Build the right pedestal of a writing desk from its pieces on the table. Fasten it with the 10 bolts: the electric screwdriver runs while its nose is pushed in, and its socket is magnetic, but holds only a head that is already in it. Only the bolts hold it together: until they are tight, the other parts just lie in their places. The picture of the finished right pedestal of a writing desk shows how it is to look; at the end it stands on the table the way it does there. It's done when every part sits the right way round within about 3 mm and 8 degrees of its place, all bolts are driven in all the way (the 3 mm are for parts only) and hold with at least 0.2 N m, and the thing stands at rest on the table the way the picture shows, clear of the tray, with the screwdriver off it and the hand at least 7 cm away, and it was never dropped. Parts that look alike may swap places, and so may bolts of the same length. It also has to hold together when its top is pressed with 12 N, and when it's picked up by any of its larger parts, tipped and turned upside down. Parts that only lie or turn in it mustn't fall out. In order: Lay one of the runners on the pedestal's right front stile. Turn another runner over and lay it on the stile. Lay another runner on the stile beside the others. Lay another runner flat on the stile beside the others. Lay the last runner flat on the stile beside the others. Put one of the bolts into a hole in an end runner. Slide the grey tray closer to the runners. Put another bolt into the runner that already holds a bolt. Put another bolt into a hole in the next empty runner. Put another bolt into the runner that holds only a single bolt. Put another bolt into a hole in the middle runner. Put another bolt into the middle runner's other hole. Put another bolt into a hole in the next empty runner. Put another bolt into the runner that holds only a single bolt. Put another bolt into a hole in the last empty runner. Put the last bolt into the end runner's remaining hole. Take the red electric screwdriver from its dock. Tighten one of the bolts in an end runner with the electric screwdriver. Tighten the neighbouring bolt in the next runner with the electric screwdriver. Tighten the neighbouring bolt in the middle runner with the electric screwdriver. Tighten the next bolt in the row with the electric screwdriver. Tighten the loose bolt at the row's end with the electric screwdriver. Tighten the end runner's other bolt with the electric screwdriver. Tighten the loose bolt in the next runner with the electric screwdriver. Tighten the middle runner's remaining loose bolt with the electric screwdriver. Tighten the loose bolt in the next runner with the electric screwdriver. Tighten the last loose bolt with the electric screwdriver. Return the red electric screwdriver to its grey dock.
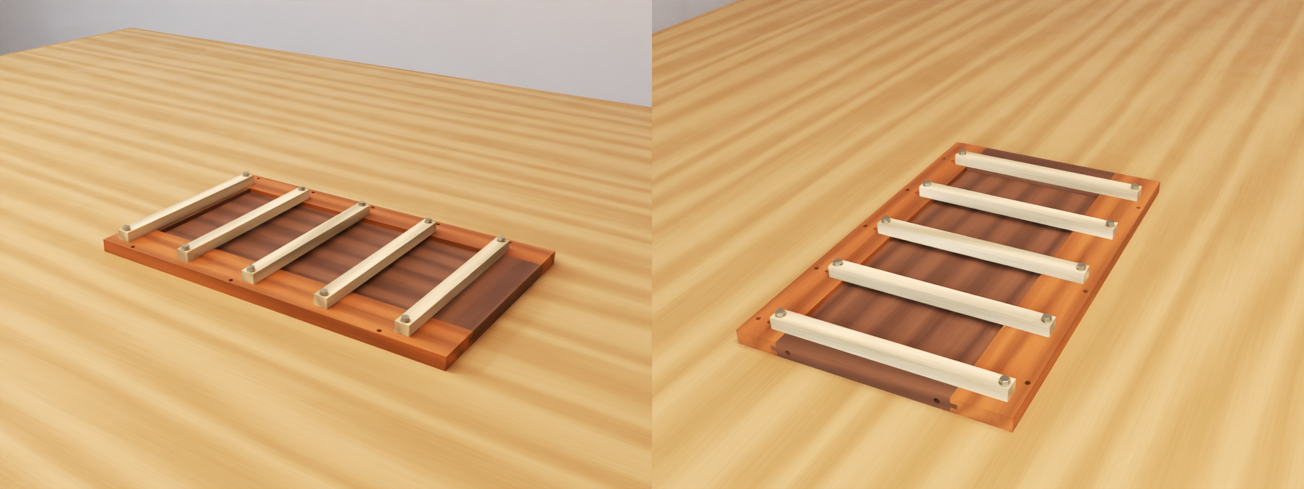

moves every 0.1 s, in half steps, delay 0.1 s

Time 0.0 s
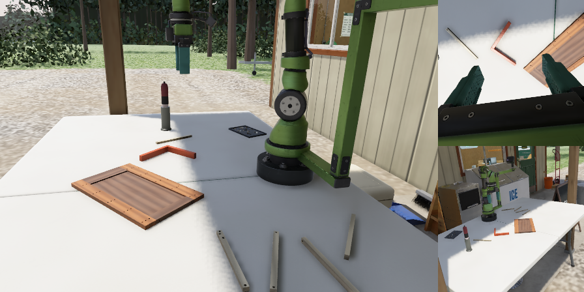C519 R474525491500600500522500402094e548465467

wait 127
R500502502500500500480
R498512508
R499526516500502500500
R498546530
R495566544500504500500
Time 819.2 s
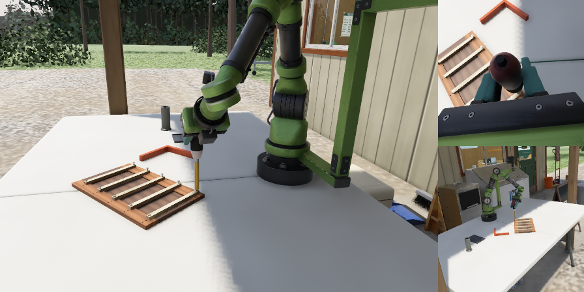C519 R487559431473562574594500533034e538472435

hold
R500506502
hold
hold
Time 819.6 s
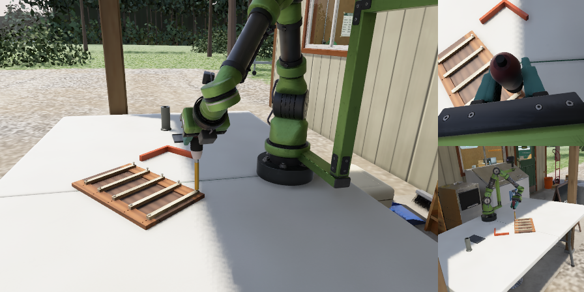C519 R487559432474562574594500533034e538472435

hold
hold
R502506500
hold
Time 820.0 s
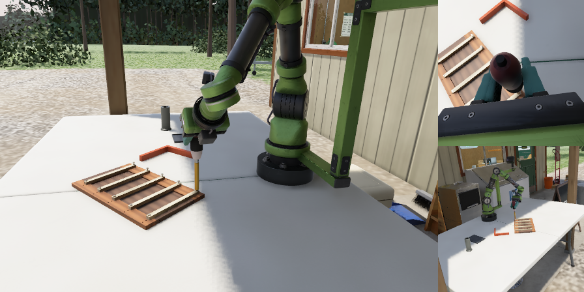C519 R487559432474562574594500533034e537472435

hold
hold
hold
hold
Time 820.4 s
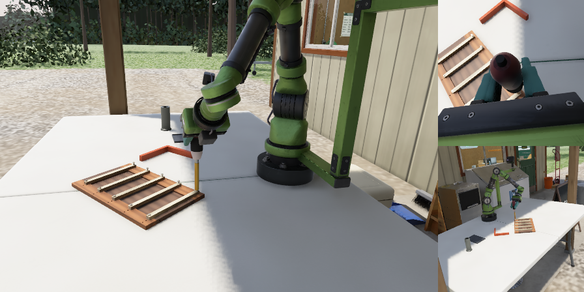C519 R487560431473562574594500533034e537472435

hold
R500506500
hold
hold
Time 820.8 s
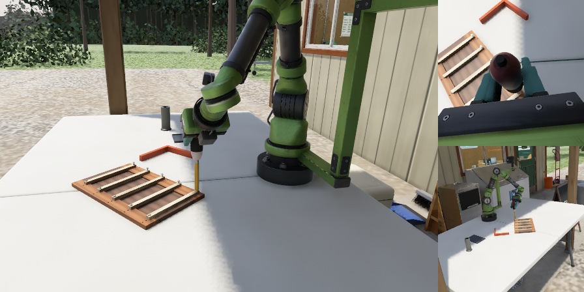C519 R487560431474562574594500533034e537472435

hold
hold
hold
hold
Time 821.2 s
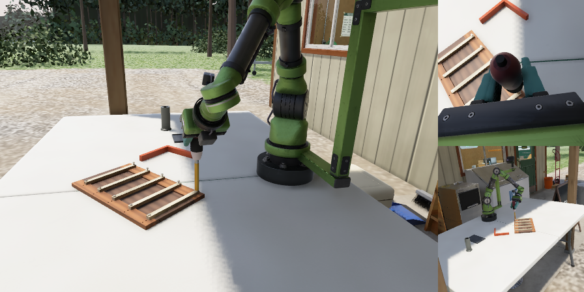C519 R487560431474562574594500533034e537472435

R502506500
hold
hold
hold
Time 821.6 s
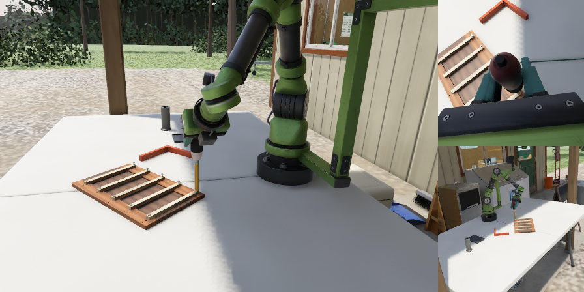C519 R487560431473562574594500533034e537472435

R500506502
hold
hold
hold
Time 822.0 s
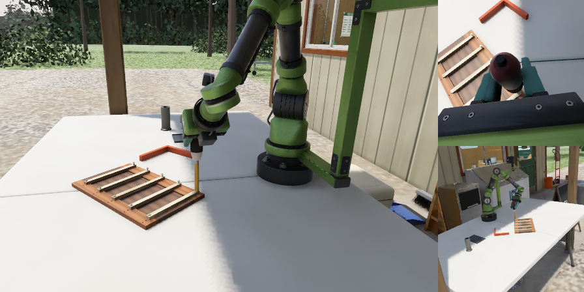C519 R487560432474562574594500533034e537472435

hold
R502506500
hold
hold
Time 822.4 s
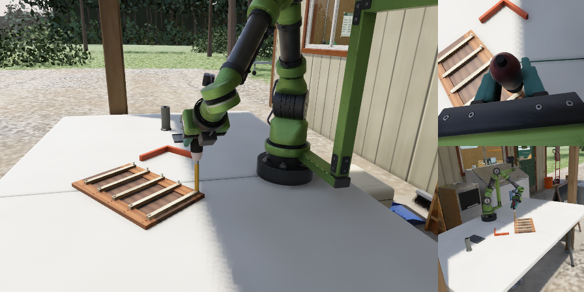C519 R487560431474562574594500533034e537472435

hold
hold
R502506502
hold
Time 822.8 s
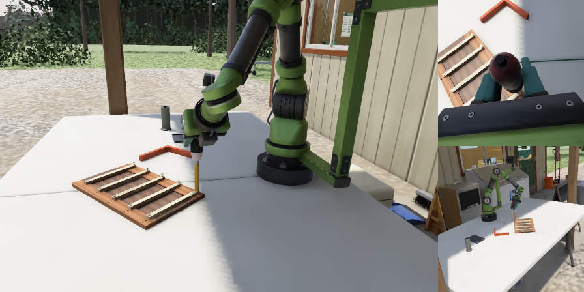C519 R487560431473562574594500534035e537472435

hold
hold
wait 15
Re464502519
hold
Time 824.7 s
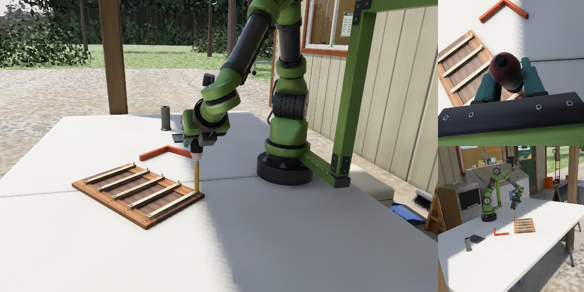C519 R487560431473562574594500534035e537472435

R500506502
hold
hold
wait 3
R500500502
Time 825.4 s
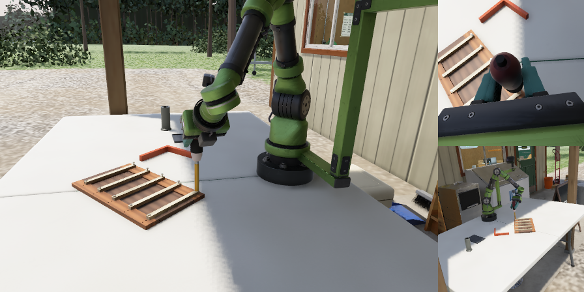C519 R487560431474562574594500533035e533472437

R500496502
hold
R502500500
R502506500
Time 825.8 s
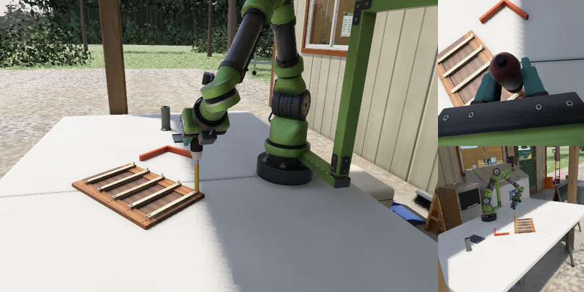C519 R487560431474562574594500533035e533472438

R500512500
hold
hold
R502506502
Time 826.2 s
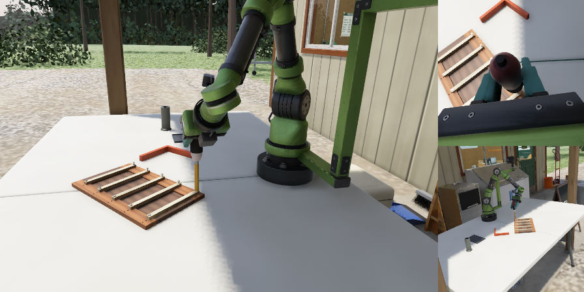C519 R487560431473562574594500534035e533472437

hold
hold
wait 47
R500504502500500498500
R498500502499500496500
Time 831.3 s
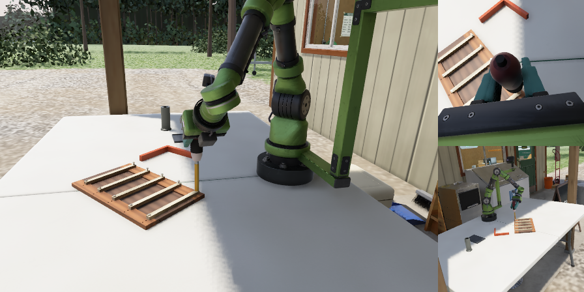C519 R487560431474562574594500533035e533472437

R493496505496500491500
R484498507493500484500
R478504510490500478500
R473506513489500473500
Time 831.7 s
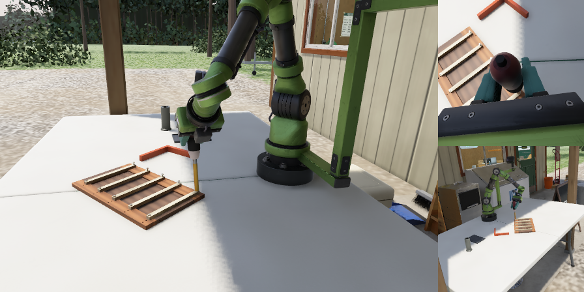C519 R485560432479566572594493534035e532472439

R473506513489500473500
R473508513489500473500
R473510511489498473500
R473510511489498475500
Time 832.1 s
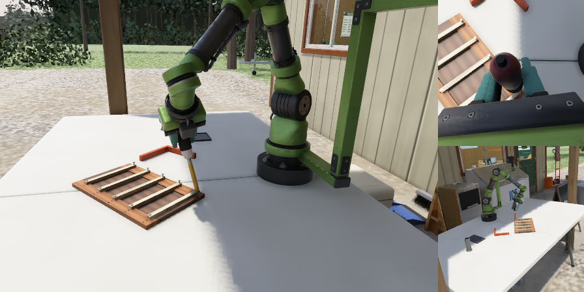C519 R479562435494575566591477534035e528473441

R478506510490500480500
R484500507494500487500
R491496504
R496494501500498500500
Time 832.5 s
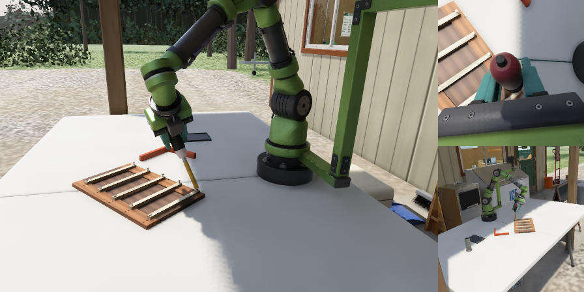C519 R475563437504579561587468536035e523474442

R498490502499494506500
R497484505501484516500
R496476509502474529500
R493468515506462540500
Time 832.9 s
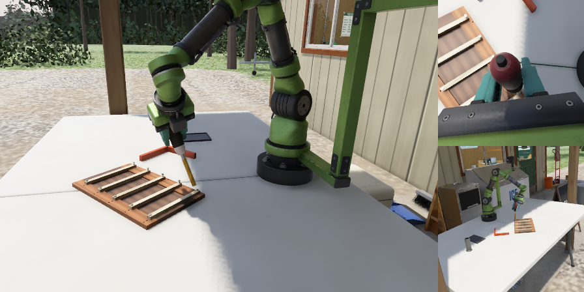C519 R474561438492578562586475544035e526472444

R491466515509458547500
R491472513510464541500
R494482509508474530500
R497492505507486518500
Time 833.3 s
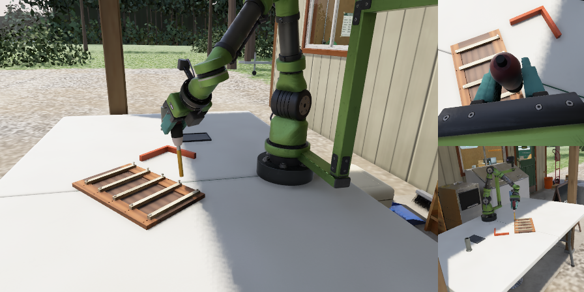C519 R472554441453566558576497565035e539467451

hold
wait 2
R500498500500500500500
hold
hold
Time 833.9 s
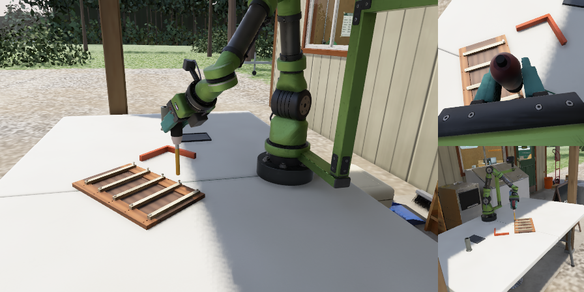C519 R472554441447562558573499568035e541467452

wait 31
R500500500
R500502498
R503506496
R505508495
R505510495
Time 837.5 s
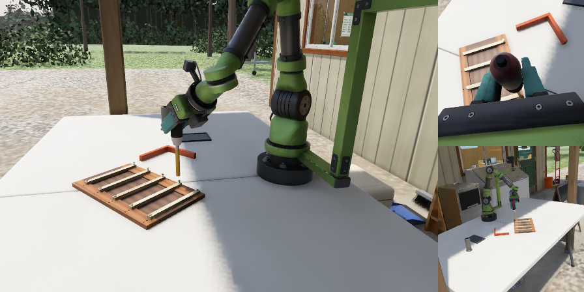C519 R472555441447562558573499568035e540467452

R503510495
R503508496
R502508498
R500508500
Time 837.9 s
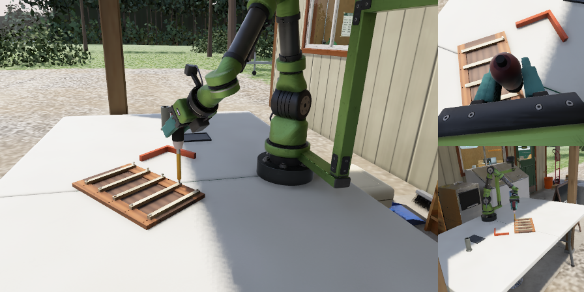C519 R473557440447562558573499568035e539467450

R500506500
R500506500
R500508500
hold
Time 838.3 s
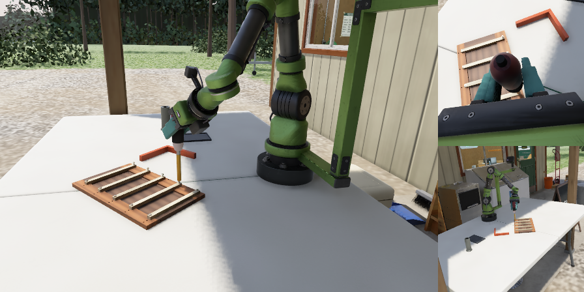C519 R473558440447562558573499568035e539467449

R502508500
hold
hold
R500506500
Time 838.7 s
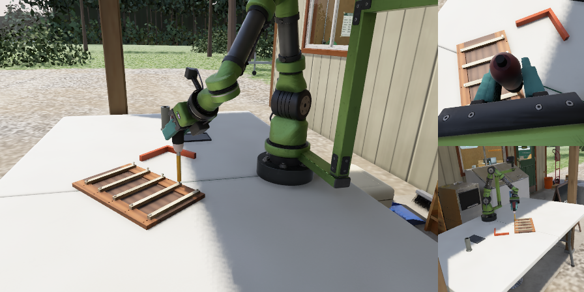C519 R473558440446562558573499568034e538468449

hold
hold
hold
R500506502
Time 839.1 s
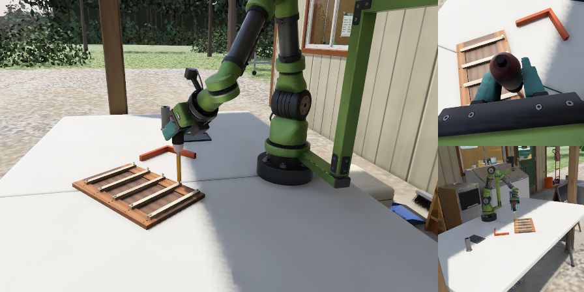C519 R473559440447562558573499568034e538468449

hold
hold
hold
R502506500
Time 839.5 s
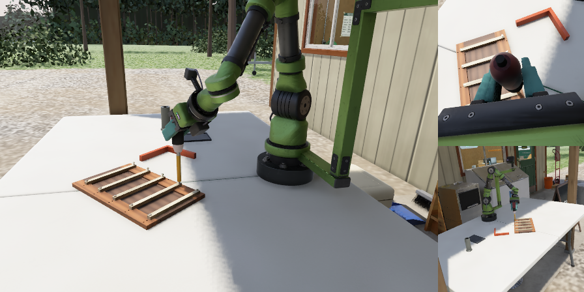C519 R473559440447562558573499569034e538468449

hold
hold
hold
hold
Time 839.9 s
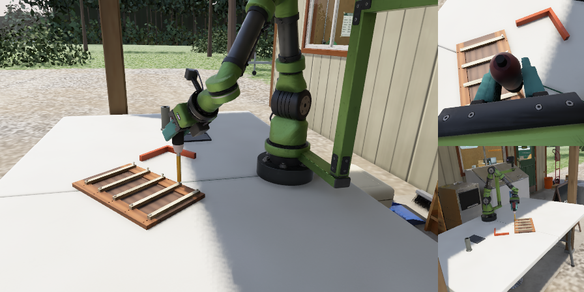C519 R473559440446562558573499569034e538468449

hold
R500506502
hold
hold
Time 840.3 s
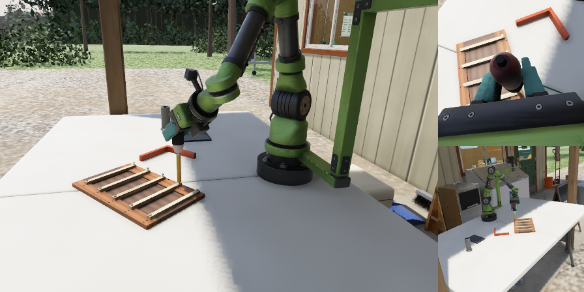C519 R473559440447562558573499569034e538468449

hold
R502506500
hold
hold
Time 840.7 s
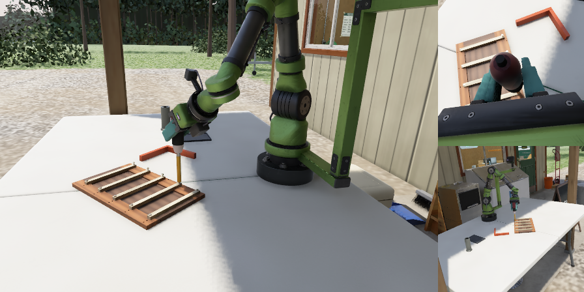C519 R473559440446562558573499568034e538468449

hold
hold
R500506502
hold
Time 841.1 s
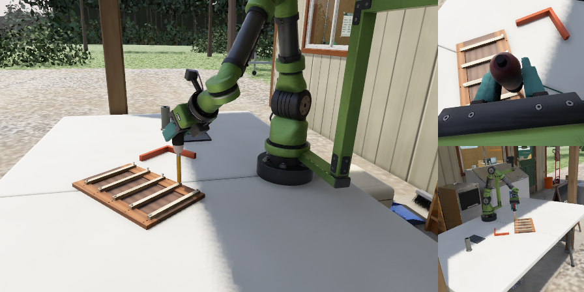C519 R473559440446562558573499569034e538468448

hold
hold
R502506500
hold
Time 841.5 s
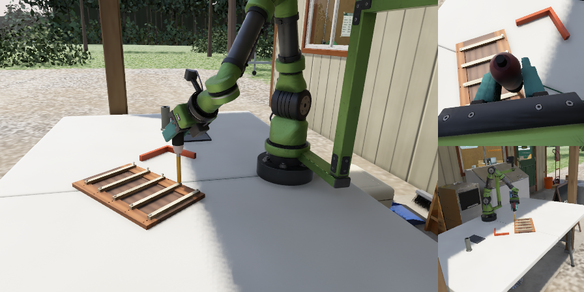C519 R473559440447562558573499569034e538468448

hold
R500506502
hold
hold
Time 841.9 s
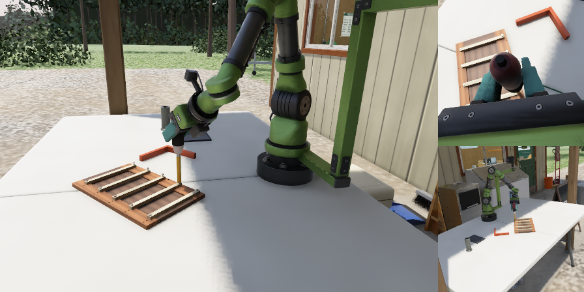C519 R473560440447562558573499569034e538468448

hold
R502506500
hold
hold
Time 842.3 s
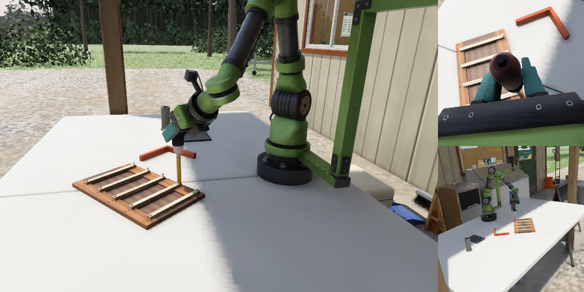C519 R473560440446562558573499568034e538468448

R500506502
hold
hold
hold
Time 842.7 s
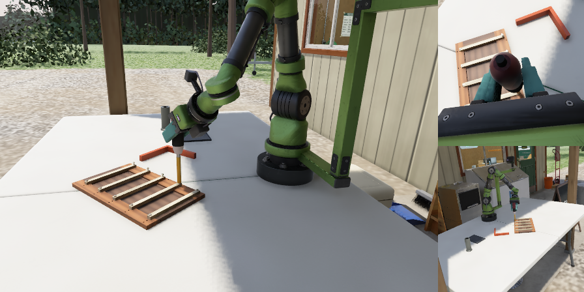C519 R473560440447562558573499569034e537468448

hold
R502506500
hold
hold
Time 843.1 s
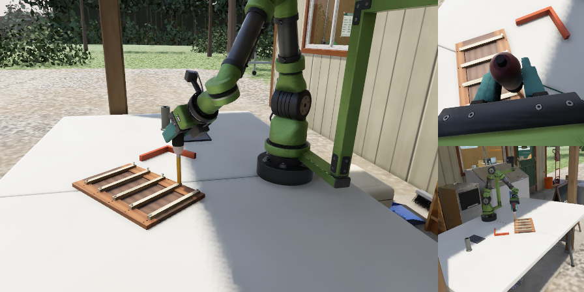C519 R473560440446562558573499568034e537468448

R500506502
hold
hold
hold
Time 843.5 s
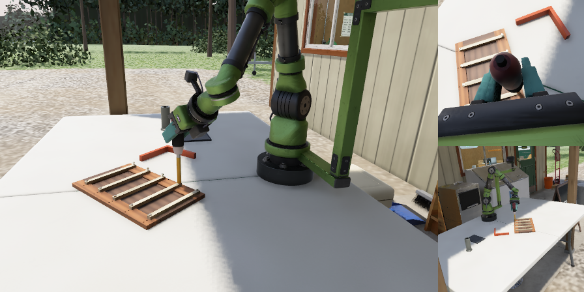C519 R473560440447562558573499568034e537468448

R502506500
hold
hold
R500506502
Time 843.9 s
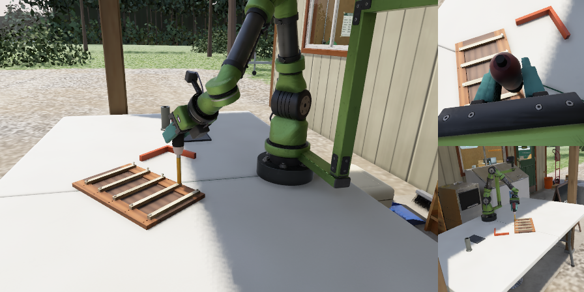C519 R473560440446562558573499569034e537468448

hold
hold
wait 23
R500504500
R500498500
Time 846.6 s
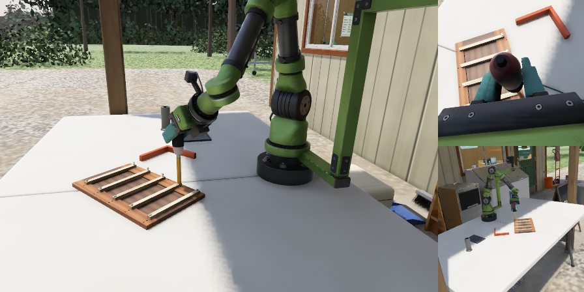C519 R473560440447562558573499568035e537468448

hold
R502500502
R502506502
R502512502
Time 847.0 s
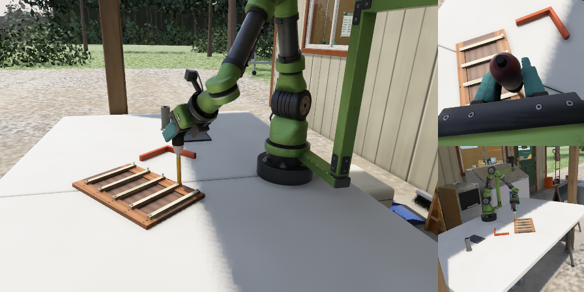C519 R473560440446562558573499569035e538468448

R500512500
hold
hold
hold
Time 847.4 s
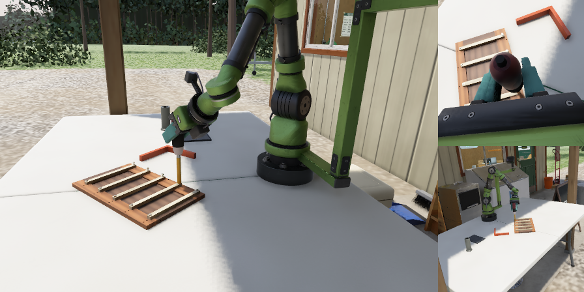C519 R473561440446562558573499569035e537468448

hold
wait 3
Re491502504
hold
hold
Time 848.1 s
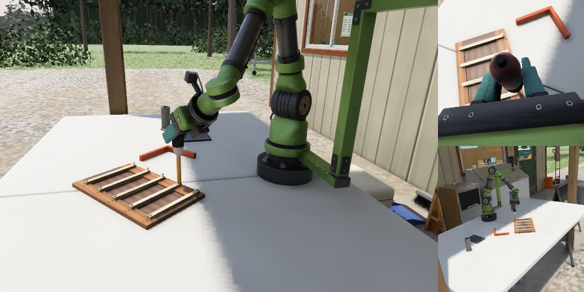C519 R473561440446562558573499569035e536468448

hold
hold
hold
hold
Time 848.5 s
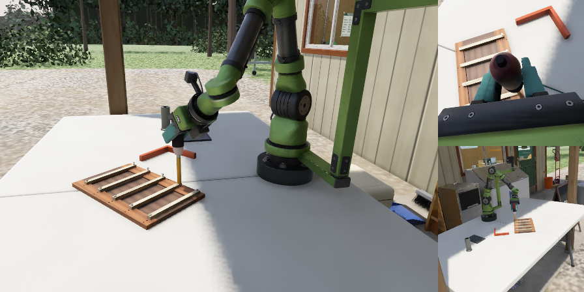C519 R473561440447562558573499568035e536468448

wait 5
R500504502
R497500504496500497500
R492498509493500493500
R485502513491500486500
R480506517486500479500
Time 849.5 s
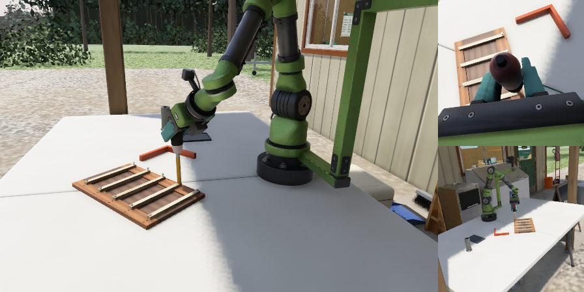C519 R471560441449566556573498569035e537468450

R478510520484500476500
R476512520484500476500
R478512520486500477500
R478514520486500477500
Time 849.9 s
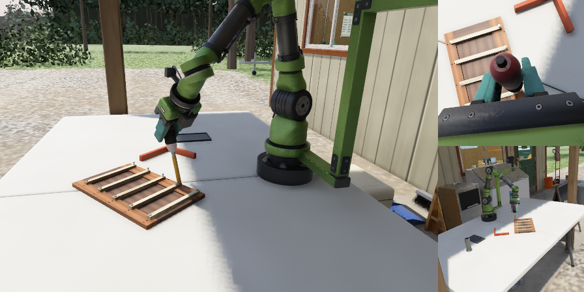C519 R467562444462580547572494569035e537467454

R478514518486500479500
R479510514489500482500
R486502511496498491500
R490494508498498498500
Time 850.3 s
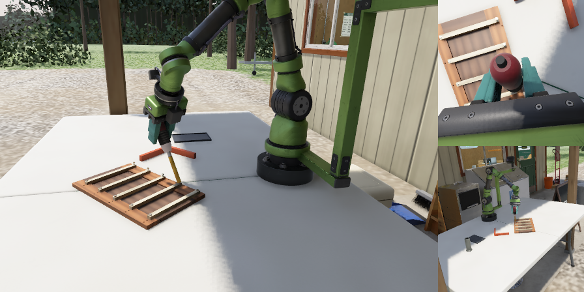C519 R462564448475589538571490569035e533468455

R495492503500500502500
R495484503506500509500
R496472507519498526500
R496460511527496540500
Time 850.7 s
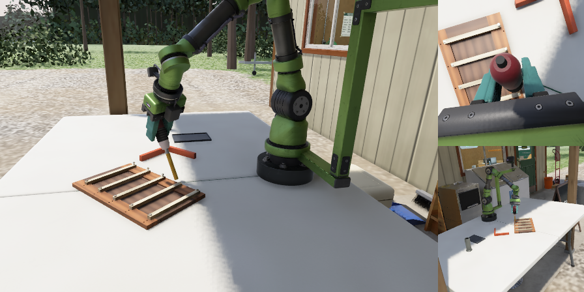C519 R461562449470586541571491570035e533468456

R494458511530494547500
R495466507525494540500
R495482503515496525500
hold
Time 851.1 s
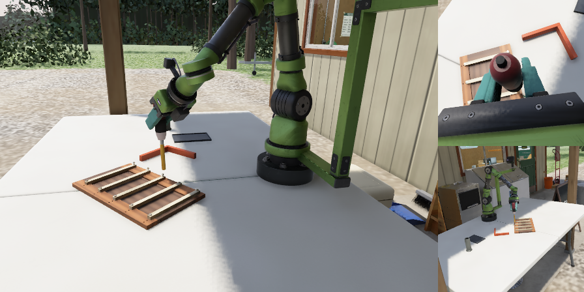C519 R460554451445564554570499572035e538466455

R498498500502500502500
hold
R500500500
hold
